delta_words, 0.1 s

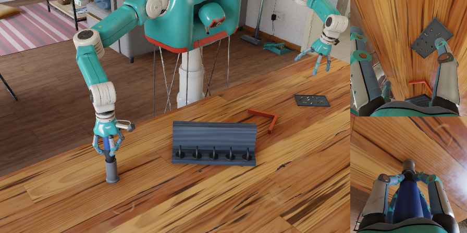R -220 811 1060, 1 100 0, -90 1 -44, 28, tips 0 -21 123, 20 0 123, 0 21 123, -22 0 122. L 615 763 1628, -24 95 19, 95 27 -17, 126, tips 0 72 123, 96 0 108, 0 -73 123, -97 0 108. Base. Camera 1702, 0 54 84, 100 0 0

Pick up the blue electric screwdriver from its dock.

R right 0 tipaway 0 close 15t500532479i459499465m501458466r541499465 L right 0t500501500i500500500m500500500r501500501 B500500500
